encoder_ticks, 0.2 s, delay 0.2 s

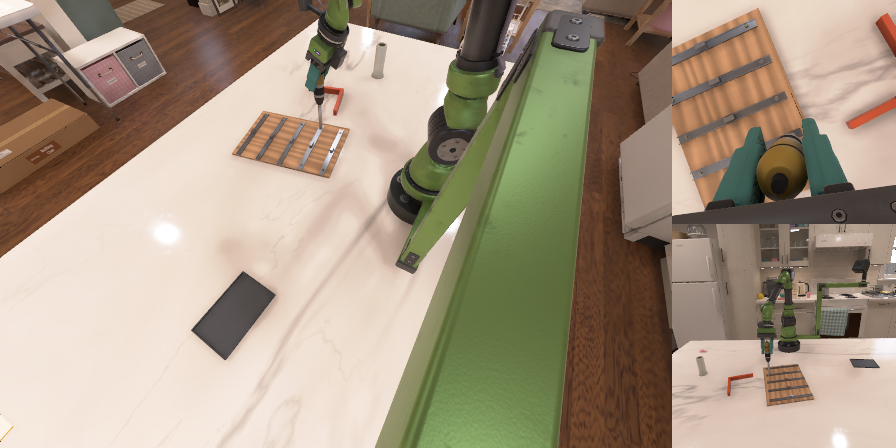R joints -18 5 -41 123 13 37 133, 380 -112 159, 41 0 -91, -3 -100 -1, 33. Camera 12 442 530, 24 -44 -87, -88 -48 0
1841,2105,1584,3452,2197,2473,3565,33

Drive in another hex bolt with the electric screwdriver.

1938,2130,1587,3442,2353,2554,3346,22
